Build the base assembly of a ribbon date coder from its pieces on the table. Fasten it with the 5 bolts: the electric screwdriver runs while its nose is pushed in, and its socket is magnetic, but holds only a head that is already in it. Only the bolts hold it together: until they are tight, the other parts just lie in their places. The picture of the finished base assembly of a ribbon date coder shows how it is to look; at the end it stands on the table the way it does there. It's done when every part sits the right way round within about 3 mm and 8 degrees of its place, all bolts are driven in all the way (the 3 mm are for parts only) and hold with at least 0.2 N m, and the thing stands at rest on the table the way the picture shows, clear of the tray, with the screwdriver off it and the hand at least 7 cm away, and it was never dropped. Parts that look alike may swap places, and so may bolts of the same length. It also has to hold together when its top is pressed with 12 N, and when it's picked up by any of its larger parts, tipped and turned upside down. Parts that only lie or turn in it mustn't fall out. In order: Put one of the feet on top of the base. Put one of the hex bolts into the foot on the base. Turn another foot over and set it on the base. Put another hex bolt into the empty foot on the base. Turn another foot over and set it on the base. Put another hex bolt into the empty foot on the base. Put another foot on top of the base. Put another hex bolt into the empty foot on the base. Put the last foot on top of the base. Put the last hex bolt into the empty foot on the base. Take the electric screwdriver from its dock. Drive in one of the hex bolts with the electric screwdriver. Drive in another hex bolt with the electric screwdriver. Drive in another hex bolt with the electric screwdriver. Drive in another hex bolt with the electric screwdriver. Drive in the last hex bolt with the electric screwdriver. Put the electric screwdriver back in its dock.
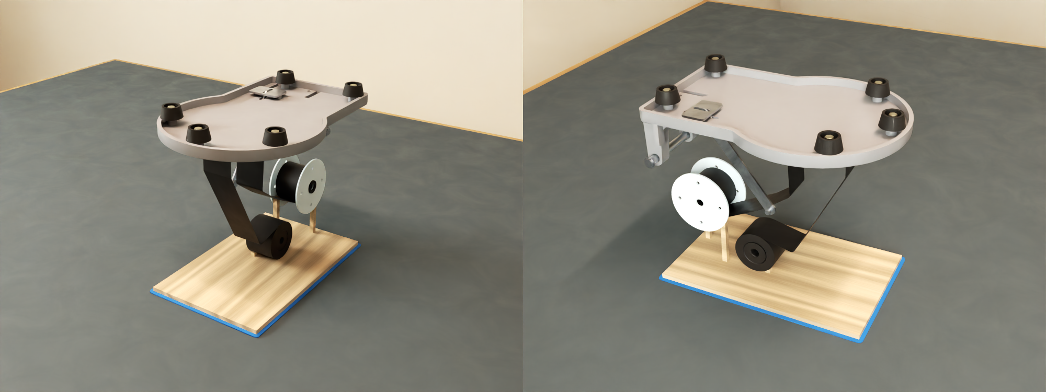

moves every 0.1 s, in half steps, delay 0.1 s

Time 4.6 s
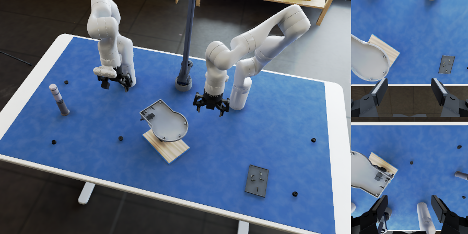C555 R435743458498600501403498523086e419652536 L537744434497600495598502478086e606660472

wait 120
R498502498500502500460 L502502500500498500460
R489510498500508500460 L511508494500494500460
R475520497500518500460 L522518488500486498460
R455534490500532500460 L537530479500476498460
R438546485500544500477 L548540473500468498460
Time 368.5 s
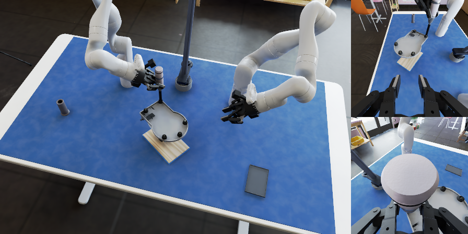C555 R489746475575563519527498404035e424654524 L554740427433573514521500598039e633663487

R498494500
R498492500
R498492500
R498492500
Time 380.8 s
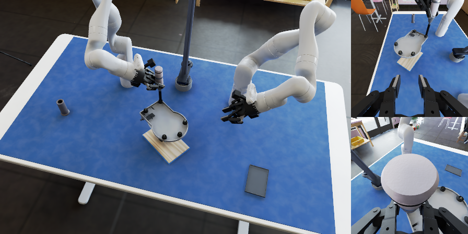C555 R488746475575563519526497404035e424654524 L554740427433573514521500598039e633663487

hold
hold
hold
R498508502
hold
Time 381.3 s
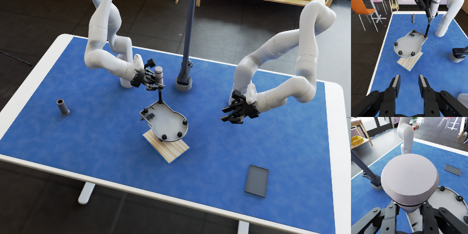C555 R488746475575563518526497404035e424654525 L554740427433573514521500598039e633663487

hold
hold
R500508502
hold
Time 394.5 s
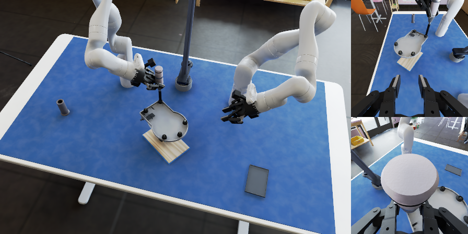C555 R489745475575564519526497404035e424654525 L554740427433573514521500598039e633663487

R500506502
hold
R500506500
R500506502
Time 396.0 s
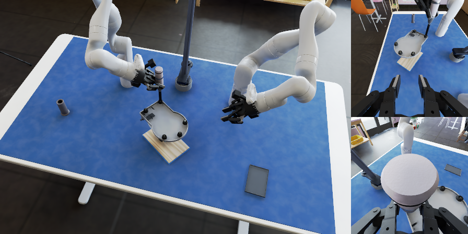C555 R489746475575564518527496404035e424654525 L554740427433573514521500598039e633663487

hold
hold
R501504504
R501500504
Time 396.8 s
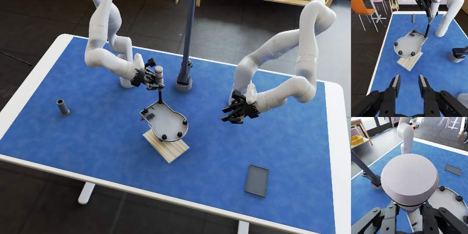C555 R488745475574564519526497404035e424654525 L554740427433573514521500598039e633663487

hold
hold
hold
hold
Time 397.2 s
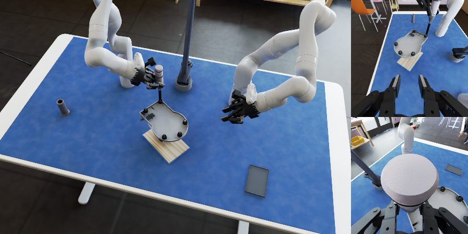C555 R489744475574564519527498404035e424654526 L554740427433573514521500598039e633663487

hold
hold
hold
hold
hold
hold
hold
hold
hold
hold
hold
R498498500
hold
hold
R500498500
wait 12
R500496500
R500490500
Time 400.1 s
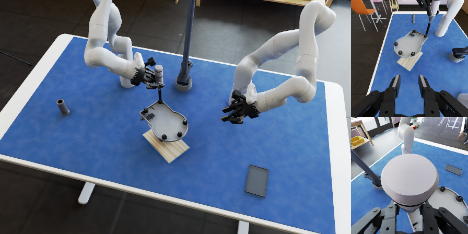C555 R488744475574564519527498404035e424653526 L554740427433573514521500598039e633663487

R500484500
R500484498
R500484498
R500488500
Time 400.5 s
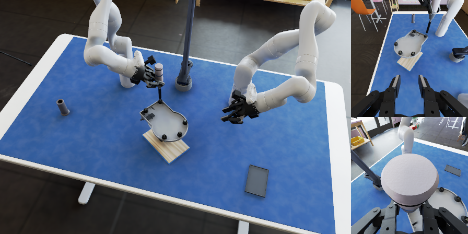C555 R488741475574564519526498404035e424653527 L554740427433573514521500598039e633663487

R498492500
R498498500
hold
R500500500
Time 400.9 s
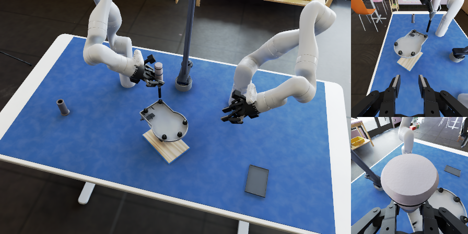C555 R488740475574564519527498404035e425653527 L554740427433573514521500598039e633663487

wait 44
R500502500
R500508498
R502514498
R502514498
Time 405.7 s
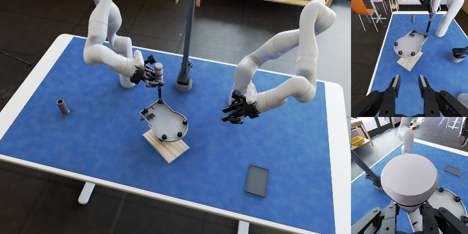C555 R488741475574564519527498404035e424653527 L554740427433573514521500598039e633663487

R500512498
R500508498
R500506498
R500502500
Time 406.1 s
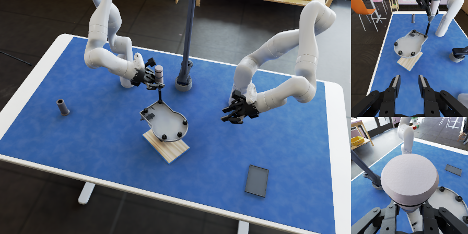C555 R489744474574564519527498404035e424654525 L554740427433573514521500598039e633663487

R498502502
R500502502
R500502500
hold
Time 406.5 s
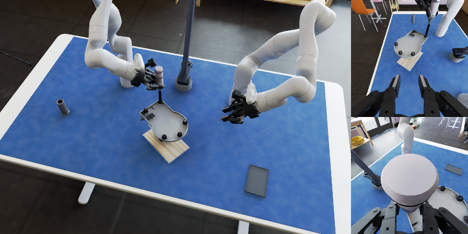C555 R489745474574564519527498404035e424654525 L554740427433573514521500598039e633663487

R498500502
hold
R500502502
R500502502
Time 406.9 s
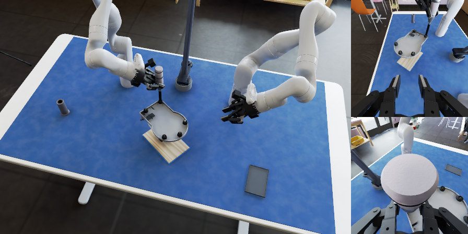C555 R489745475575564519526498404035e424654525 L554740427433573514521500598039e633663487

hold
hold
hold
hold
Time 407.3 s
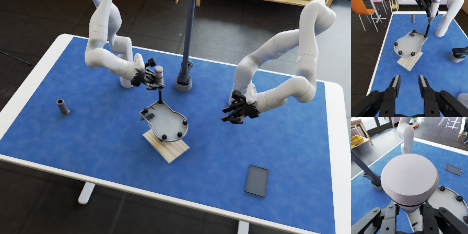C555 R489745475575564519526497404035e424654525 L554740427433573514521500598039e633663487

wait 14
R500504502
R500506502
R500506502
R500506502
hold
R500506502
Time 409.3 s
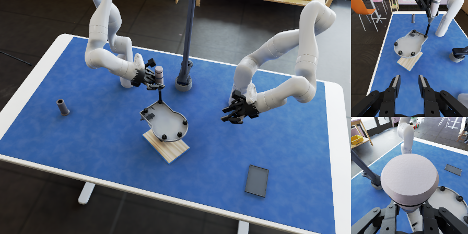C555 R489746475575564518526497404035e424654525 L554740427433573514521500598039e633663487

R500508502
hold
hold
hold
R498508502
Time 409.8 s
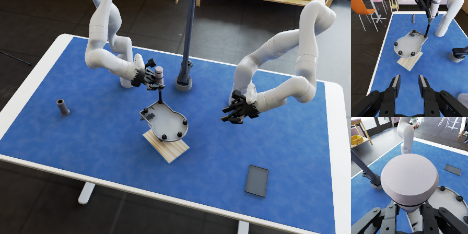C555 R489746475575564518526496404035e424654525 L554740427433573514521500598039e633663487

hold
hold
R500508502
hold
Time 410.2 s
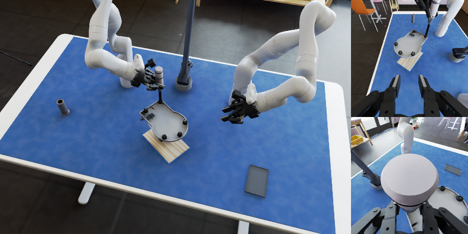C555 R489746475575564518527496404035e424654525 L554740427433573514521500598039e633663487

hold
hold
hold
hold
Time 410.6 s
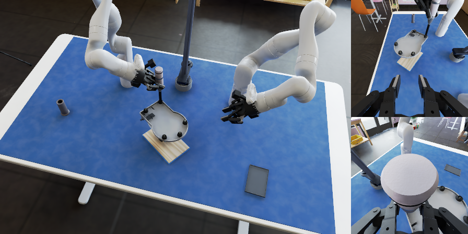C555 R489746474575564518526496404035e424654525 L554740427433573514521500598039e633663487

hold
R499504506
R499500506
R499496506
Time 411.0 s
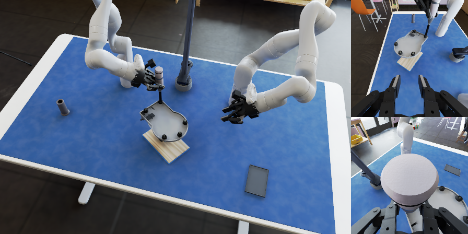C555 R489746474575564518526496404035e424654525 L554740427433573514521500598039e633663487

R500490502
R500490500
R500490500
hold
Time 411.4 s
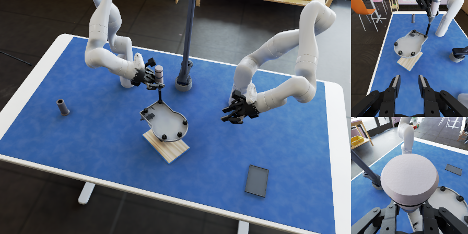C555 R488745475574564519526498404035e424654525 L554740427433573514521500598039e633663487

hold
R500498498
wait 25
R500496500
R500492500
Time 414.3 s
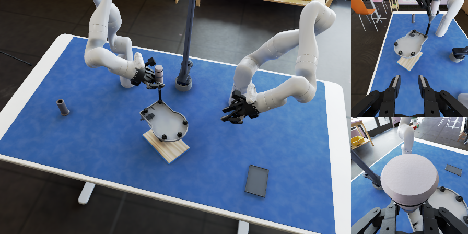C555 R488744475574564519527498404035e424654526 L554740427433573514521500598039e633663487

R500488500
R500486500
R500484500
R500486500
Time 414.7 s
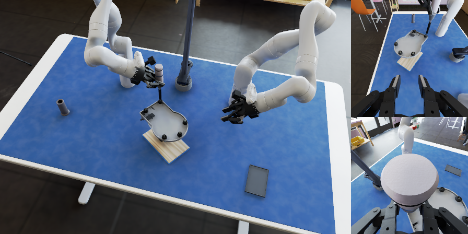C555 R489742475574564519527498404035e424653527 L554740427433573514521500598039e633663487

R498492500
R498496500
hold
R500500498
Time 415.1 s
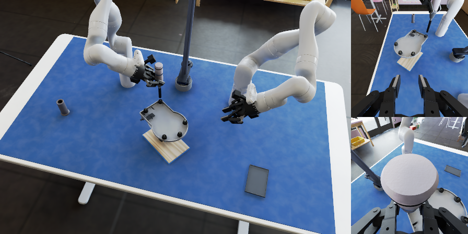C555 R488740475574564519527498404035e425653528 L554740427433573514521500598039e633663487

hold
hold
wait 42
R500500500
R500506500
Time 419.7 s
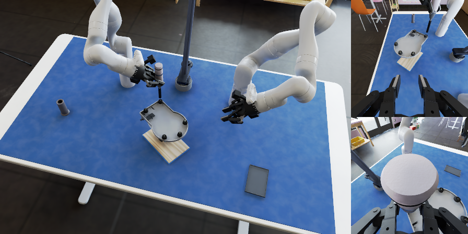C555 R488741475574564519527498404035e424653527 L554740427433573514521500598039e633663487

R502510498
R502512498
R502512498
R500508498
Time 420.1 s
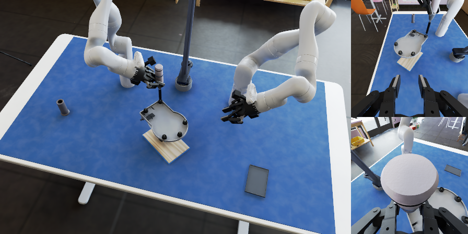C555 R489743475574564519527498404035e424654525 L554740427433573514521500598039e633663487

R500504498
R498502500
R498504502
hold
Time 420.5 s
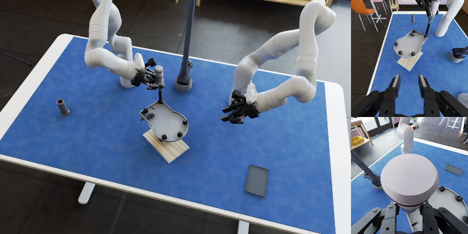C555 R489745475574564519527498404035e424654525 L554740427433573514521500598039e633663487

R500502500
hold
hold
R498500502
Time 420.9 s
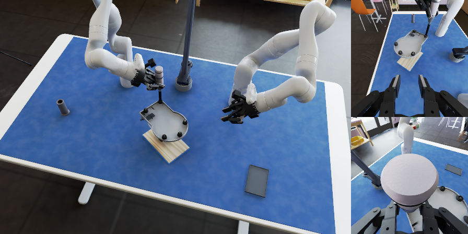C555 R489745475574564519527498404035e424654525 L554740427433573514521500598039e633663487

hold
hold
hold
hold
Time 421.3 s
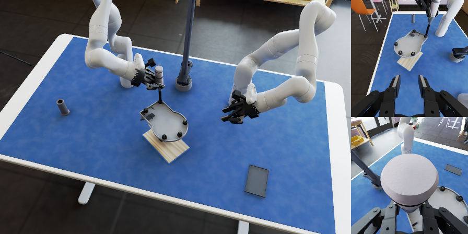C555 R489745475574564519527498404035e424654525 L554740427433573514521500598039e633663487

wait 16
R500504502
R500506502
hold
R500506502
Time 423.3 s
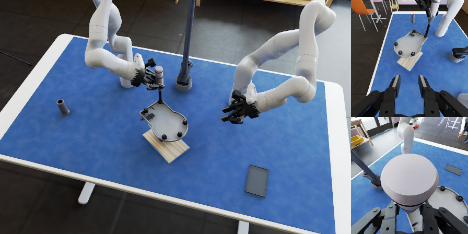C555 R489746475575564519526497404035e424654525 L554740427433573514521500598039e633663487

hold
R500506500
R500508500
hold
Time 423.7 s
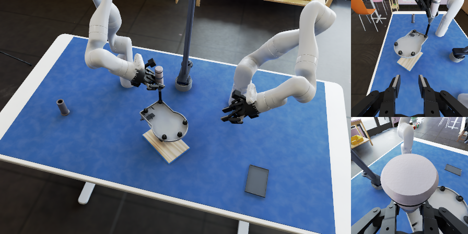C555 R489746475575564518526497404035e424654525 L554740427433573514521500598039e633663487

hold
R499506504
hold
R498508502
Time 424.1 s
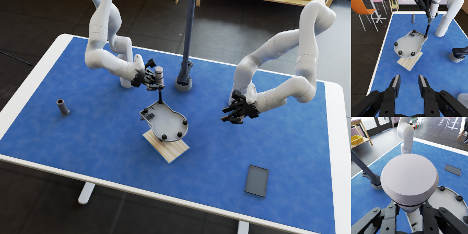C555 R489746475575564518527496404035e424654525 L554740427433573514521500598039e633663487

hold
hold
hold
hold
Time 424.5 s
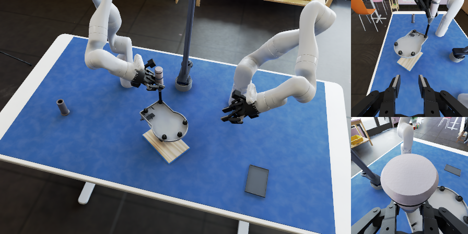C555 R489746474575564518526496404035e424654525 L554740427433573514521500598039e633663487

hold
hold
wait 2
R499504504
R499500504
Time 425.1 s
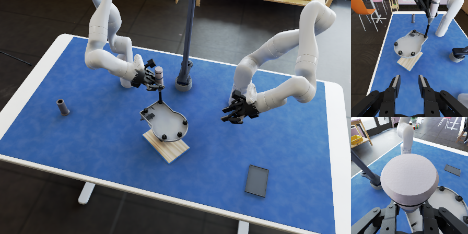C555 R489746474575564518526496404035e424654525 L554740427433573514521500598039e633663487

R501494506
R501492504
R501490504
R500490500
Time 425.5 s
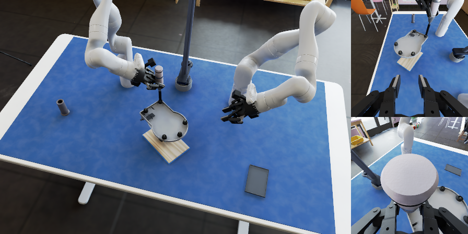C555 R489745475574564519526498404035e424654525 L554740427433573514521500598039e633663487

hold
hold
hold
hold
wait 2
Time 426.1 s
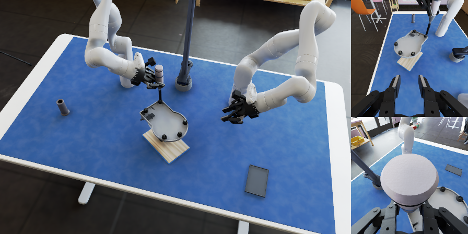C555 R489744475574564519527498404035e424653526 L554740427433573514521500598039e633663487

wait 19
R498496498
R498490498
R498486498
R500484500
R500484500
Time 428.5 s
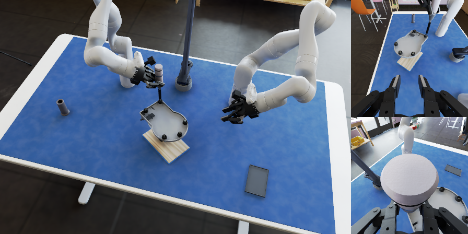C555 R488742475574564519526498404035e424653526 L554740427433573514521500598039e633663487

R500486500
hold
hold
R500500500
hold
